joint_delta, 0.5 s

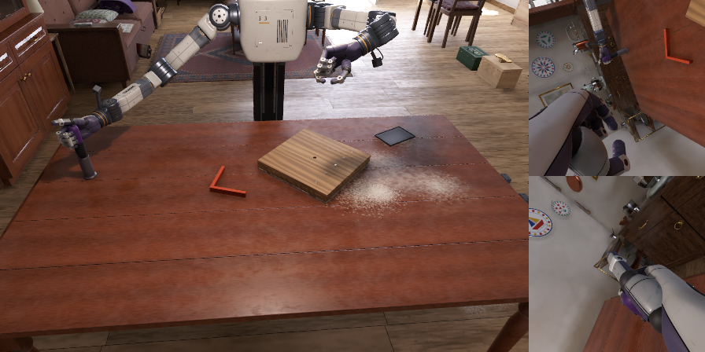R joints 22 50 0 55 140 1 -3, 659 -712 194, 99 17 -2, 17 -98 -5, 0, tips 65 96 79, 22 57 86, 5 54 87, -12 53 86, -31 61 86. L joints 99 27 -84 50 -41 63 43, 756 91 410, 76 -45 -46, 57 80 15, 6, tips 17 -32 107, 18 -62 107, 7 -44 75, -10 -40 66, -21 -39 60. Torso joints 671. Base. Camera 1732 -163 856, -78 6 -62, 8 100 0

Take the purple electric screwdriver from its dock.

R507513474494519504519500t499500500i500498497m500498497r500497496l500498499 L500500501498501502498501t500500500i500499500m500500500r500500499l500500500 B500500500
